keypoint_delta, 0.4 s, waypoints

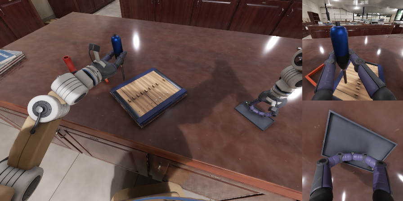R 513 547 369, 0 100 0, -80 0 59, 0, tips 0 -7 127, 0 6 128. L -102 281 461, 50 8 86, 87 -5 -50, 24, tips 0 -8 151, 0 -48 156. Base. Head -8 50. Camera 546, 0 77 64, 100 0 0

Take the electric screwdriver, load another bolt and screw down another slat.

R500501500500500500500500499t500499501i500499500 L500499499487502509511500495t501446450i499574483 E500500
